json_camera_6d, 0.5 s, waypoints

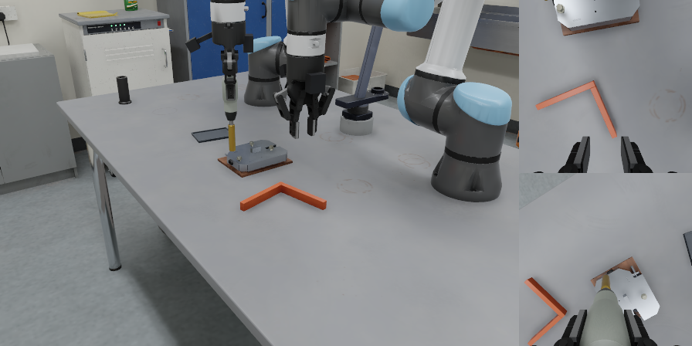R -67 -199 1056, 0 90 44, -6 -44 89, 37. L 92 -100 954, 1 90 43, 92 -18 36, 31. Camera 498, -1 -90 -44
{"right": {"position": [-0.067, -0.199, 1.056], "rotation": [-0.998, 0.028, -0.053, -0.060, -0.442, 0.895], "gripper": 0.037}, "left": {"position": [0.092, -0.100, 0.954], "rotation": [-0.399, -0.394, 0.828, 0.917, -0.182, 0.356], "gripper": 0.031}}

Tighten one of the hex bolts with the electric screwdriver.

{"right": {"position": [-0.066, -0.195, 1.058], "rotation": [-0.998, 0.033, -0.050, -0.059, -0.444, 0.894], "gripper": 0.027}, "left": {"position": [0.092, -0.100, 0.954], "rotation": [-0.399, -0.394, 0.828, 0.917, -0.181, 0.356], "gripper": 0.032}}
